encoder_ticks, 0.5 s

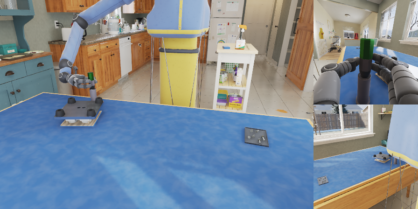R joints -2 67 -38 88 -11 64 126, 564 -418 138, 31 95 3, 95 -31 0, 26, tips 0 -25 176, 15 24 177, -15 23 177. Torso joints 867. Base. Camera 1711 310 522, -89 -25 -38, -27 96 0
2027,2812,1620,3052,1927,2780,3480,26,0,-25,176,15,24,177,-15,23,177,867,0,0,2048

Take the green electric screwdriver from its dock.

1931,2883,1732,3161,2000,2742,3583,11,0,4,163,15,2,169,-15,2,169,868,0,0,2048
